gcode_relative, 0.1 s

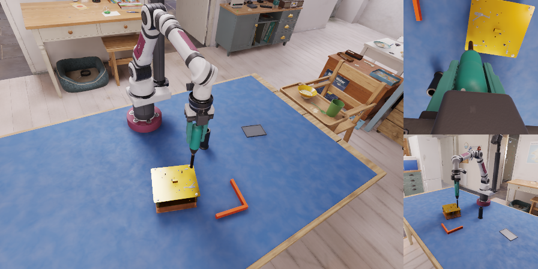R 424 26 260, -1 0 -100, -26 -97 0, 36. Camera 864 -286 812, -57 43 -70, 51 85 11

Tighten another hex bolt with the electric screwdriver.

G91 G1 X20.0 Y-5.6 Z2.0 A0.0 B0.0 C0.0 S0.0
